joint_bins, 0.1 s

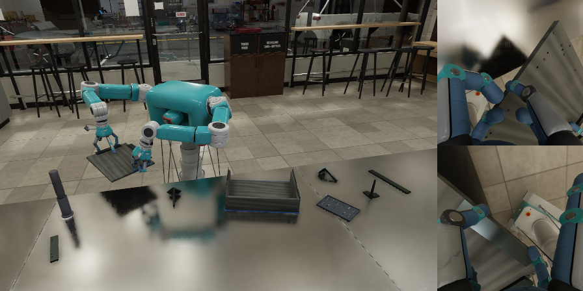R joints 97 57 -82 105 101 -86 -97, 461 -188 128, -2 -5 -100, -96 27 0, 78, tips 0 -44 123, 92 0 112, 0 47 124, -91 0 113. L joints 79 50 -61 99 -98 71 46, 547 117 122, 28 -34 -90, 89 -25 37, 6, tips 0 0 123, 19 0 91, 0 -19 91, -19 0 91. Torso joints 329. Base. Camera 1280 1043 793, -75 -48 -45, -53 85 -3

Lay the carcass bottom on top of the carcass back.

128 125 129 126 128 128 129 160 128 128 128 128 128 128 128 128 128 128 128 128 127 131 128 130 129 129 129 17 128 128 128 128 128 128 128 128 128 128 128 128 128 111 126 134
